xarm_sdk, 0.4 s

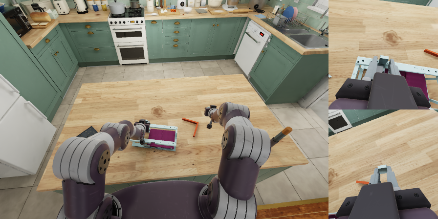R 631 -380 171, 75 -16 -64, -21 -98 0, 22. L 589 73 129, 75 -16 -64, -22 -98 0, 33. Base. Camera 21 -8 935, 64 -6 -76, -9 -100 0
right.set_servo_cartesian([631.2, -380.1, 171.3, -179.6, -49.9, -12.7])
right.set_gripper_position(202)
left.set_servo_cartesian([588.5, 72.7, 129.0, -179.8, -50.2, -12.6])
left.set_gripper_position(301)
base.move(0.0, 0.0, 0.0)

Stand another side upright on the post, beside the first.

right.set_gripper_position(179)
left.set_servo_cartesian([564.9, 80.2, 156.5, -180.5, -50.1, -11.6])
left.set_gripper_position(401)
base.move(0.0, 0.2, 0.0)
